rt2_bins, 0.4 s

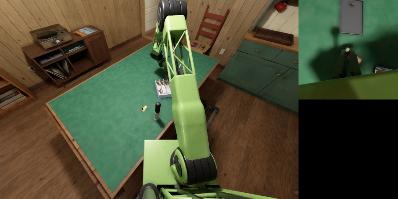R 949 -7 54, 6 -56 -83, -79 -53 30, 10. Base. Head 0 54. Camera 13 195 790, 59 0 -81, 0 -100 0

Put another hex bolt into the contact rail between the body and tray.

0 122 143 127 160 99 40 255 128 128 128 128 128
